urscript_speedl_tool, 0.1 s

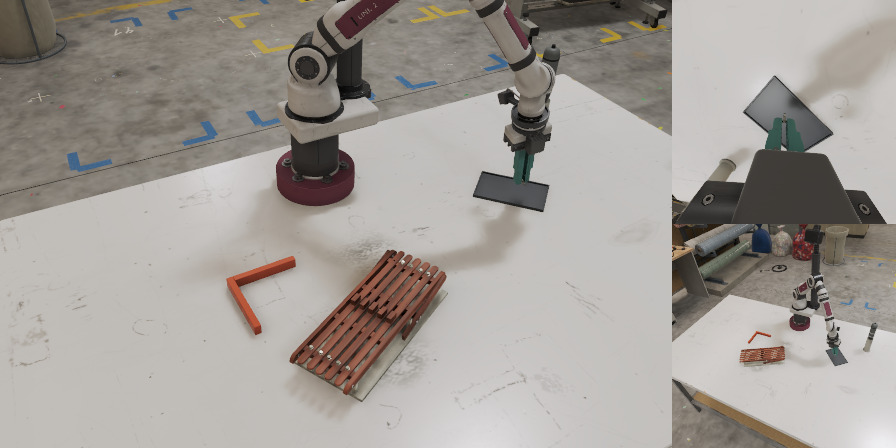R 385 769 1102, 12 98 16, -95 16 -28, 6. Camera 827, 0 63 78, 100 0 0

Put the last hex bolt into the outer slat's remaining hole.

speedl(in_tool([0.077, 0.154, -0.099, 0.53, -0.41, 0.69]), a=5)
rq_move(255)
